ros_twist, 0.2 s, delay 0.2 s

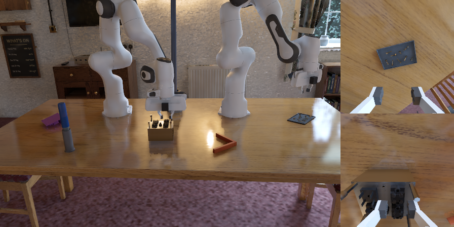R 370 -5 99, 0 -1 -100, -6 100 -1, 32. L 144 719 166, 0 0 -100, -59 81 0, 46. Camera 1678 177 585, -93 -12 -34, -11 99 -4

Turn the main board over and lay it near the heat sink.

right_twist: {linear: {x: 0.020, y: -0.050, z: 0.221}, angular: {x: 0.09, y: 0.10, z: -0.46}}
right_gripper: {position: 0.072}
left_twist: {linear: {x: 0.000, y: 0.000, z: 0.000}, angular: {x: 0.00, y: 0.00, z: 0.00}}
left_gripper: {position: 0.046}
